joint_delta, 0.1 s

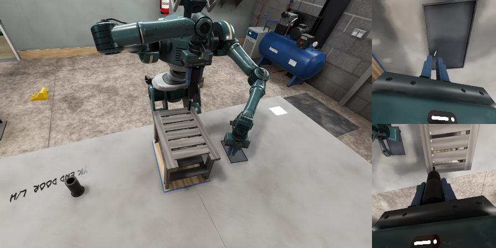R joints 114 36 -86 114 -64 98 -99, 353 -105 366, 0 0 -100, 0 -100 0, 37. L joints 72 14 -93 64 -103 76 -158, 537 73 30, 1 1 -100, 49 87 1, 12. Torso joints 396. Base. Camera 914 -435 735, -63 36 -69, 41 90 10

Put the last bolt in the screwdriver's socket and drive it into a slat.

R495500498502495497500464 L500500500499500500499500 B500500500
